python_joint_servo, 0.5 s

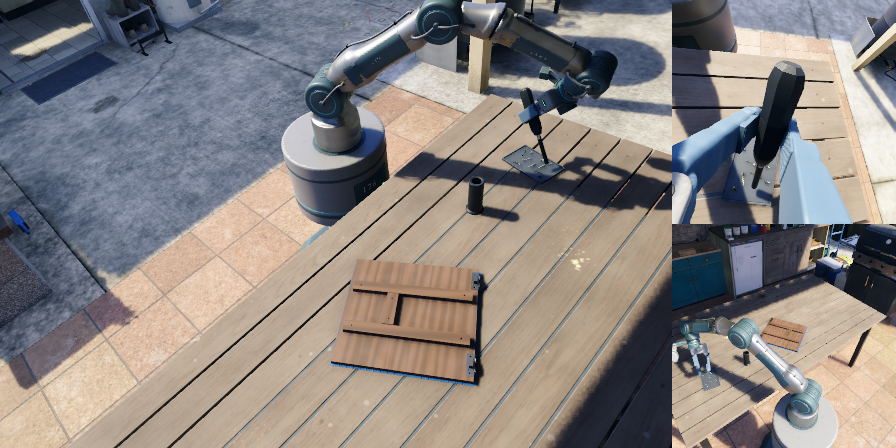R joints -24 48 67 24 96 36, 513 323 904, -61 18 -77, 29 96 0, 29. Torso joints 58. Base. Camera 1053 -800 1770, -57 40 -72, 69 71 -15
arm.servo_j([-0.417, 0.846, 1.163, 0.421, 1.669, 0.634])
arm.gripper.move(0.029)
torso.move(0.058)
base.move(0.000, 0.000, 0.000)

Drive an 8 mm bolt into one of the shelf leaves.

arm.servo_j([-0.428, 0.872, 1.124, 0.426, 1.676, 0.648])
arm.gripper.move(0.000)
